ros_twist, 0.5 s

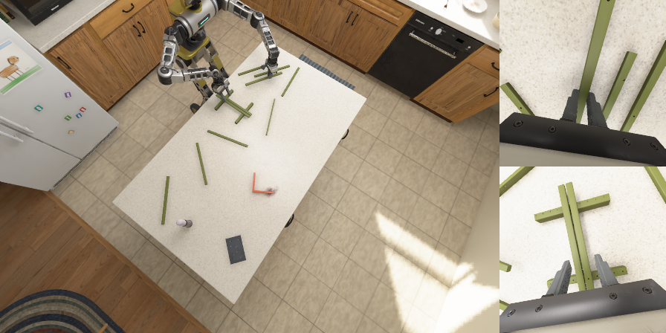R 463 -236 98, 39 3 -92, 1 -100 -3, 44. L 582 136 53, 1 -2 -100, -87 50 -2, 17. Base. Camera 1098 -901 1364, -15 26 -95, 80 59 4

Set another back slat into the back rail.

right_twist: {linear: {x: 0.029, y: 0.086, z: 0.043}, angular: {x: 0.92, y: 0.56, z: 0.04}}
right_gripper: {position: 0.044}
left_twist: {linear: {x: -0.037, y: -0.068, z: 0.085}, angular: {x: -0.83, y: -0.41, z: -0.05}}
left_gripper: {position: 0.000}
cmd_vel: {linear: {x: 0.000, y: 0.000}, angular: {z: 0.000}}
